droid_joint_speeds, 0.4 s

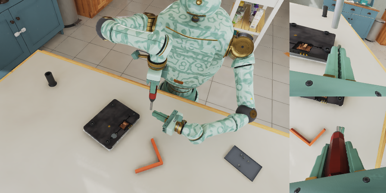R joints 125 18 -84 88 -117 130 107, 497 -53 1068, 0 0 -100, -98 -18 0, 30. L joints 59 29 -59 90 -68 64 -97, 485 -33 871, -20 -97 -12, -98 20 1, 2. Torso joints 212. Base. Camera 1017 98 1671, -59 -21 -78, -39 92 4

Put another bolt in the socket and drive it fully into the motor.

[-0.02, -0.05, 0.05, 0.07, 0.00, -0.01, 0.13, 0.82, -0.02, 0.02, 0.02, 0.03, 0.01, -0.01, -0.01, 0.95, 0.000, 0.000, 0.000, 0.000]
